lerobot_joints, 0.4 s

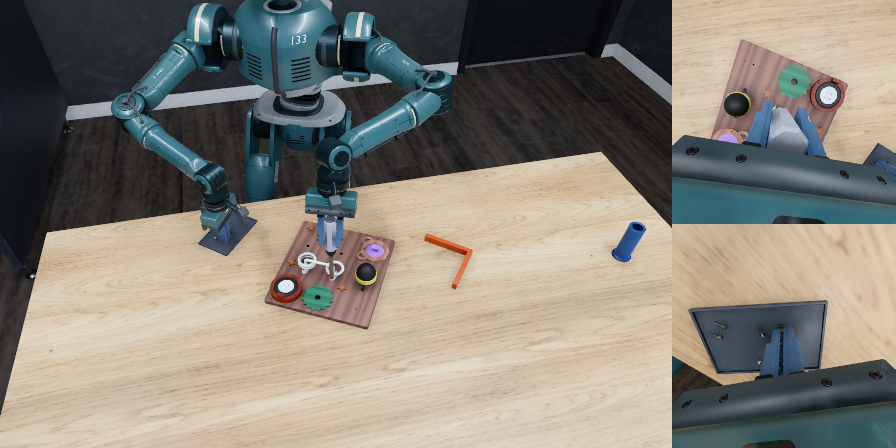R joints 73 26 -94 88 -105 78 -18, 473 -96 15, 0 0 -100, 99 -15 0, 2. L joints 97 41 -102 89 -100 70 -130, 584 217 169, 34 0 -94, 0 -100 0, 28. Torso joints 358. Base. Camera 1373 361 1044, -69 -11 -72, -15 99 -1
{"right_j1.pos": 73.3, "right_j2.pos": 26.3, "right_j3.pos": -94.0, "right_j4.pos": 87.5, "right_j5.pos": -104.6, "right_j6.pos": 78.2, "right_j7.pos": -17.9, "right_grip.pos": 2, "left_j1.pos": 97.0, "left_j2.pos": 41.3, "left_j3.pos": -101.7, "left_j4.pos": 88.8, "left_j5.pos": -100.1, "left_j6.pos": 69.8, "left_j7.pos": -129.6, "left_grip.pos": 25, "t1.pos": 358.0, "forward.pos": 0.0, "left.pos": 0.0, "turn_left.pos": 0.0}

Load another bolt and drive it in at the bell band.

{"right_j1.pos": 73.8, "right_j2.pos": 26.3, "right_j3.pos": -94.1, "right_j4.pos": 87.7, "right_j5.pos": -104.2, "right_j6.pos": 78.4, "right_j7.pos": -17.8, "right_grip.pos": 0, "left_j1.pos": 92.2, "left_j2.pos": 41.7, "left_j3.pos": -94.0, "left_j4.pos": 88.5, "left_j5.pos": -103.3, "left_j6.pos": 74.2, "left_j7.pos": -130.8, "left_grip.pos": 0, "t1.pos": 353.6, "forward.pos": 0.0, "left.pos": 0.1, "turn_left.pos": 0.0}
